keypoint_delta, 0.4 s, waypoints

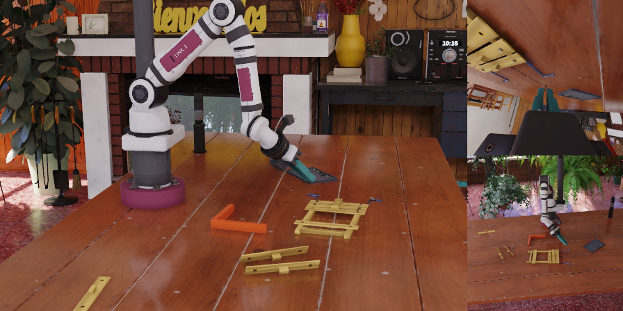R 191 455 1684, 59 65 47, -65 5 76, 6. Camera 514, 0 23 97, 100 1 0

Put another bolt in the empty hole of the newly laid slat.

R461531421555439461573439462
